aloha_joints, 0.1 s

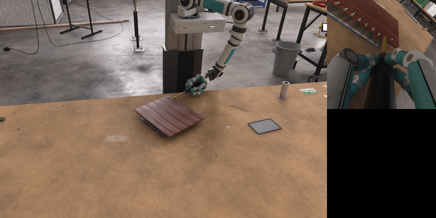R joints -45 89 112 -82 74 -50, 359 -38 54, 51 -83 -21, -84 -44 -30, 27, tips 0 -20 146, 21 -7 147, 13 18 146, -13 18 146, -20 -6 146. Torso joints 822. Base. Camera 1743 -397 864, -82 11 -56, 14 99 0
[-0.785, 1.553, 1.963, -1.439, 1.293, -0.875, 0.17, 0.000, -0.020, 0.146, 0.021, -0.007, 0.147, 0.013, 0.018, 0.146, -0.013, 0.018, 0.146, -0.020, -0.006, 0.146, 0.822, 0.000, 0.000, 0.000]

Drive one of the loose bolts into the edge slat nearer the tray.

[-0.769, 1.556, 1.965, -1.459, 1.295, -0.869, 0.08, 0.002, 0.001, 0.134, -0.011, 0.008, 0.122, -0.003, -0.015, 0.120, 0.009, -0.005, 0.125, 0.006, 0.002, 0.129, 0.822, 0.000, 0.000, 0.000]
